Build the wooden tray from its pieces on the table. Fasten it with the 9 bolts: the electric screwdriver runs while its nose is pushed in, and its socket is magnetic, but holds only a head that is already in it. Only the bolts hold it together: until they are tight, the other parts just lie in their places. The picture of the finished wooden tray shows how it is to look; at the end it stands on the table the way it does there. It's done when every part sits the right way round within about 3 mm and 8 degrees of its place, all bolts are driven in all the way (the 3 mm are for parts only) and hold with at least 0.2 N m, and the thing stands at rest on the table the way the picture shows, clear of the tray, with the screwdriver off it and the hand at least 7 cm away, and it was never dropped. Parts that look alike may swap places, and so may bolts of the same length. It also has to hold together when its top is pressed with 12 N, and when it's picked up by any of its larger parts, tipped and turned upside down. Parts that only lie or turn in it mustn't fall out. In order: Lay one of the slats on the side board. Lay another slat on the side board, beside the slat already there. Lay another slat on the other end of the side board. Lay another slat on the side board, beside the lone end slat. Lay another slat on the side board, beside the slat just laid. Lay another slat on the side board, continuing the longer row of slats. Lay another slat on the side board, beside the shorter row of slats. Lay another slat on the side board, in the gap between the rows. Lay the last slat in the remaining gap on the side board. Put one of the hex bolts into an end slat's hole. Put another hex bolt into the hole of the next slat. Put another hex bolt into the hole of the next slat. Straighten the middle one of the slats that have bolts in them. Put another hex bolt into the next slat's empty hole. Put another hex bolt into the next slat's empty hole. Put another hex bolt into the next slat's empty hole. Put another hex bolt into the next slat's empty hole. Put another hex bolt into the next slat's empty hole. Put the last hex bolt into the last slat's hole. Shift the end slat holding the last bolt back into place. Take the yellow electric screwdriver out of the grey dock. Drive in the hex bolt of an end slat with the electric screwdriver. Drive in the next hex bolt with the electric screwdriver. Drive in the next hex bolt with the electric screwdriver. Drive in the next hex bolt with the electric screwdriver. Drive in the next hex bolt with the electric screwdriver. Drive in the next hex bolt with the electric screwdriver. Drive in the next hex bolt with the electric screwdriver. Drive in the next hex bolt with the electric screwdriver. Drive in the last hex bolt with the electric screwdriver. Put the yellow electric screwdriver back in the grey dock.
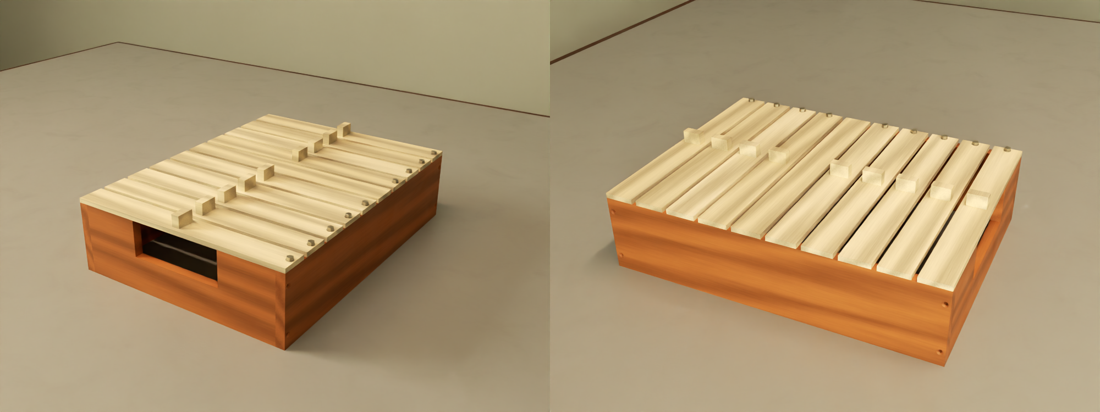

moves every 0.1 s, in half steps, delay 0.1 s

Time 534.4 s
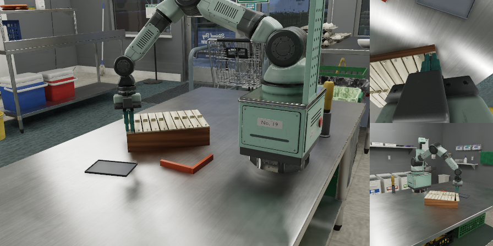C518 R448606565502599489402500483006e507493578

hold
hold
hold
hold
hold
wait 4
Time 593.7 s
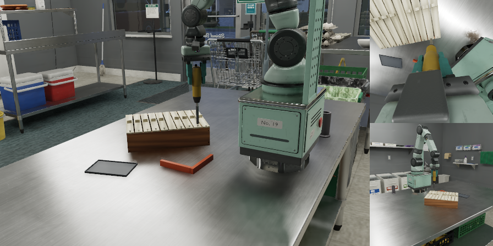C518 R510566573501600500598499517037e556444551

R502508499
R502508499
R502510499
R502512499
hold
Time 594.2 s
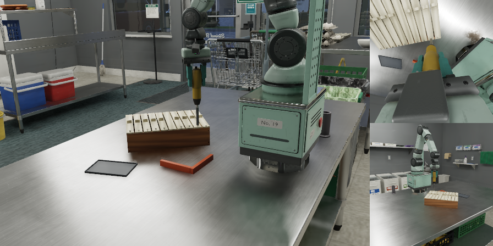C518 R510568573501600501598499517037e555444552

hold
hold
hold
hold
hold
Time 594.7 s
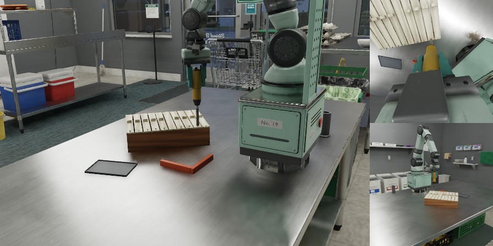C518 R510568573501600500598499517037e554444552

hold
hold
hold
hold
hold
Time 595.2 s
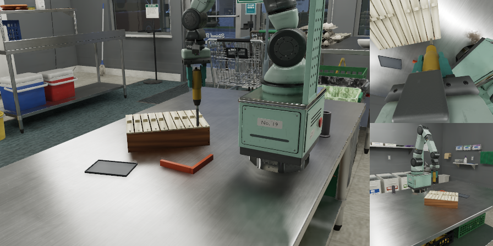C518 R510568573501600500598499517037e554444552

hold
hold
hold
hold
hold
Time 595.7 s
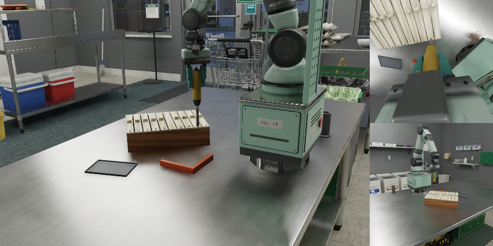C518 R510568573501600500598499517037e554444552

hold
hold
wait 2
R502504499
R502506499
hold
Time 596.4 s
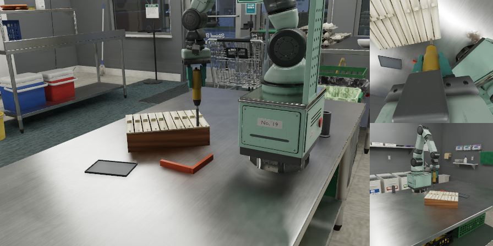C518 R510568573501600500598499517037e554444552

hold
hold
R502506499
hold
hold
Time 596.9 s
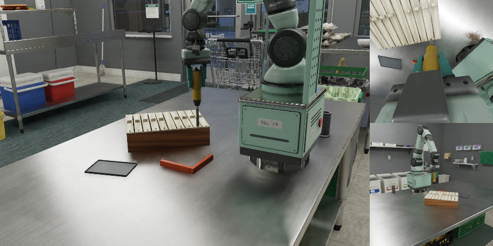C518 R510569573501600500598499517037e554444552

R502506499
hold
hold
R501506497
hold
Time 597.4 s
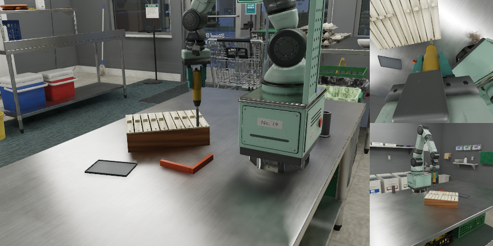C518 R510569573501600500598499517037e554445552

R502506499
R502506499498500501500
hold
hold
hold
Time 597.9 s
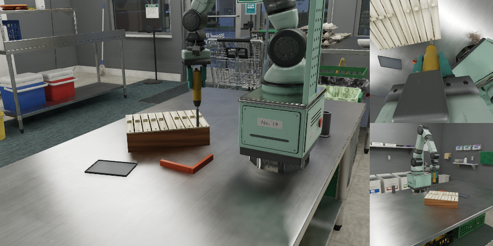C518 R510569573501600501598499517037e553445552

R502508499
hold
hold
R501504497
hold
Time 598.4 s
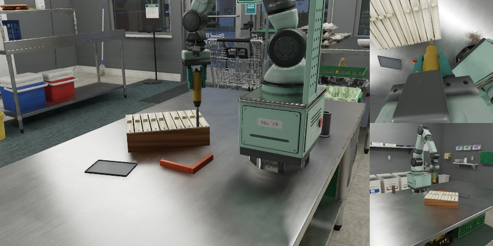C518 R510570573501600500598499518037e553445552

R501506497
hold
hold
hold
hold
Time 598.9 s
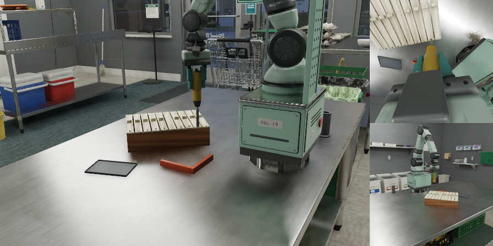C518 R510570573501600501598499517037e553445552

hold
hold
hold
hold
hold
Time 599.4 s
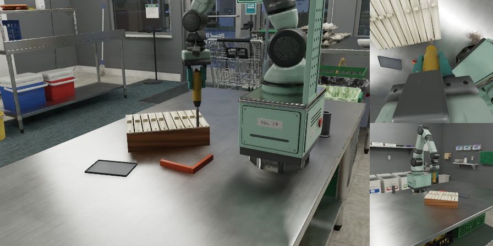C518 R510570573501600501598499517037e553445552

hold
hold
hold
hold
hold
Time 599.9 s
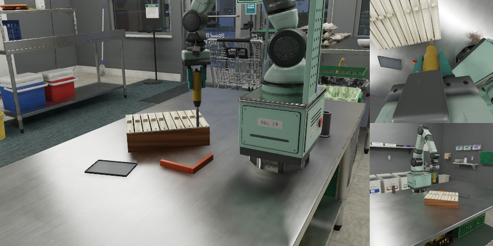C518 R510570573501600501598499517037e553445552

hold
hold
hold
R499506498
R490504498500500494500
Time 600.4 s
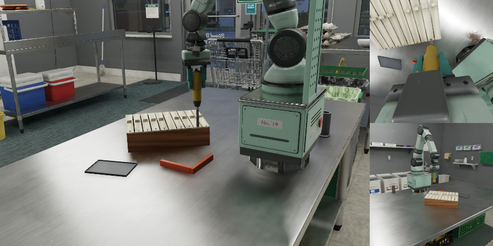C518 R510570573501600501598499517037e553445552

R481500495501500487500
R469500493503500477500
R460504493504500472500
R458508492505500470500
R455510491507500469500
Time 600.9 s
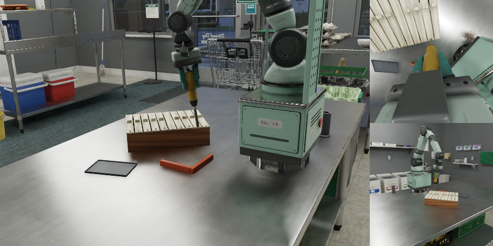C518 R503569572520598503596480517037e539451551

R462510492504500474500
R469508493503500481500
R479504496502500488500
R486500497501500493500
R496488500500500500500
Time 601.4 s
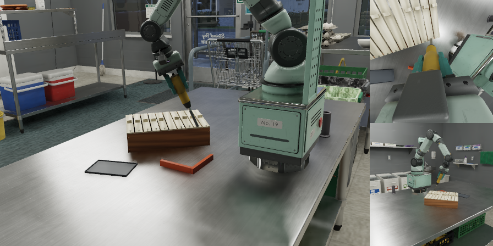C518 R495571570539592507591461516037e527458550

R500478500500500504500
R505474502498500512500
R510478502496500517500
R516480502495500524500
R520482502494500528500
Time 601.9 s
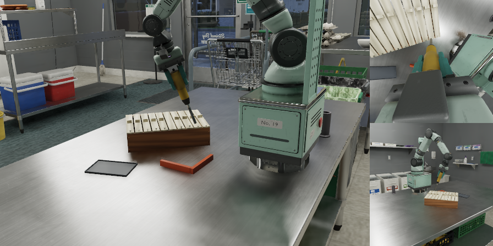C518 R496567570532595506593468516037e533454550

R522486502495500530500
R520490502495500530500
R519494503496500526500
R514496503495500519500
R509498501498500512500
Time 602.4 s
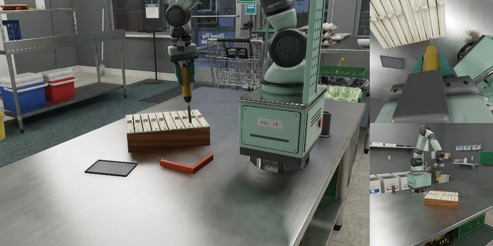C518 R501565571504600501598496517037e551445551

hold
hold
hold
hold
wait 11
R501504502
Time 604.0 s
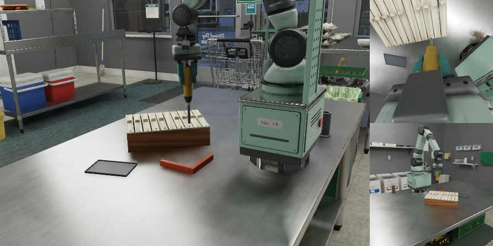C518 R502565571501600501598499517037e552445551

R502508504498500501500
R502510504
R501510502
R502508499
R501508497
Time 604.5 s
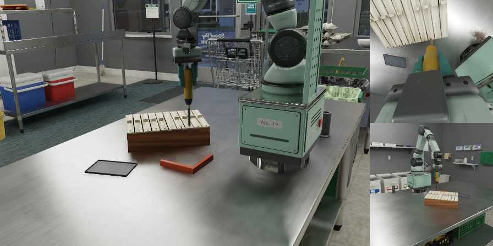C518 R502567571501600500598499517037e550446552

R503510497
R504512498
R504512498
hold
hold
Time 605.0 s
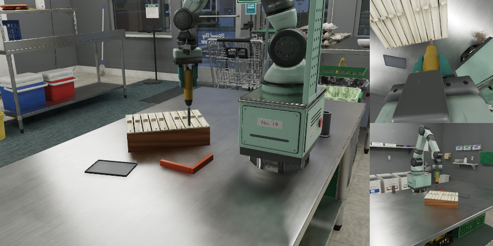C518 R503568572500600501599499517037e550446552

hold
hold
hold
hold
hold
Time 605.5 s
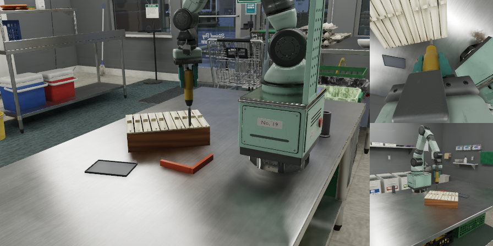C518 R502568571500600500598500517037e550446552

R502508499
R503508497499500498500
hold
hold
hold
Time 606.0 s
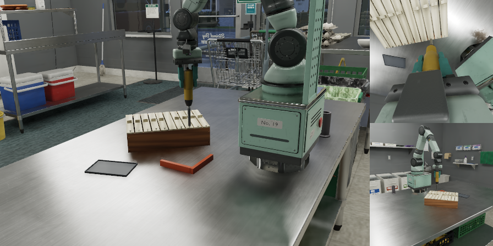C518 R502568571500600501598500517037e550446552

hold
hold
hold
hold
hold
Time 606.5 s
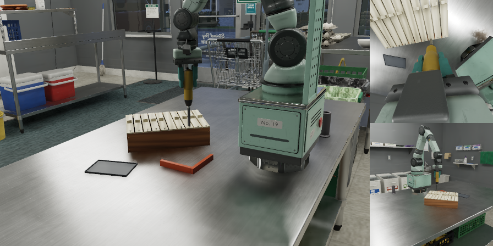C518 R502568571500600501599500517037e550446552

hold
hold
hold
hold
R504508498
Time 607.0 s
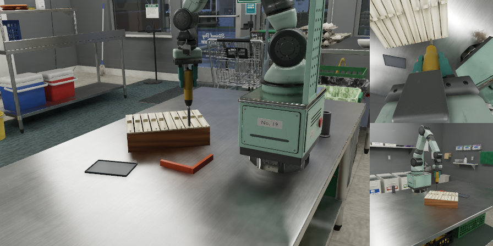C518 R502568571501600501598499517037e550446552

R505510496
R506508498
hold
R503508503
R501508502
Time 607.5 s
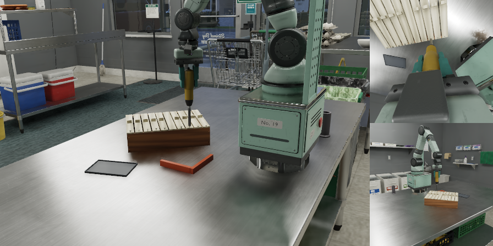C518 R503568571499600501598500517037e551445552

hold
R500506500
hold
R497506499
hold
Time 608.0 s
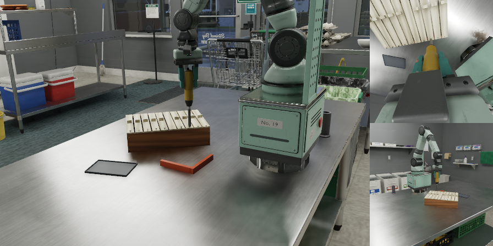C518 R503569571501600500598499517037e549446552

R498504496
R502504495
R503504497
R504504498
R504504498
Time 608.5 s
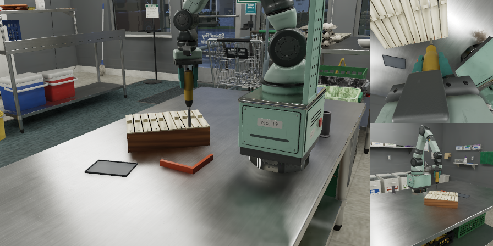C518 R503569571500600501598500517037e550446552

R504504500
R503504501
R500504500
R500504500
hold
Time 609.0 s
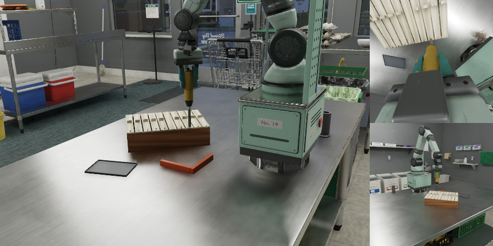C518 R503569571500600500598500517037e550446552

hold
hold
hold
hold
hold
hold
